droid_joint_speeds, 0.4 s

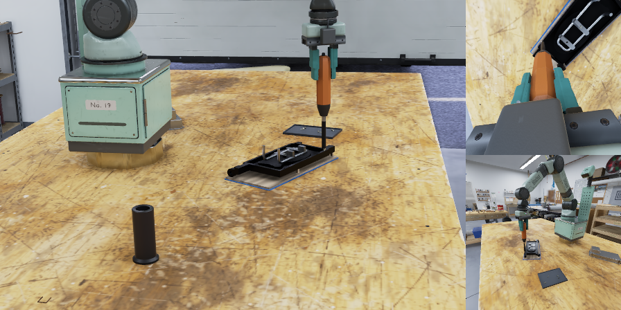R joints -9 37 -5 97 4 45 71, 511 21 226, 1 0 -100, -93 -36 -1, 32. Camera 637 -1728 570, -19 94 -30, 98 19 -2

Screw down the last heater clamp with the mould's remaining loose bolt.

[0.00, -0.02, 0.00, -0.01, 0.00, 0.03, 0.00, 1.00]
